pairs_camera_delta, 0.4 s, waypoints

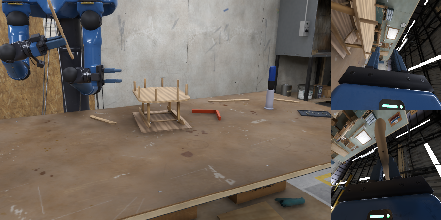R -420 -286 1156, 96 -26 7, -21 -60 77, 20. L -213 -156 1283, 100 2 -8, 0 -96 -26, 34. Base. Camera 406, 0 -96 -26

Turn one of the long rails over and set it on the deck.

R: position x=-52 y=-11 z=-30 rotation rx=+15.8 ry=+3.0 rz=-22.3 grip=-20 | L: position x=+1 y=+19 z=-5 rotation rx=-6.1 ry=-1.6 rz=+13.3
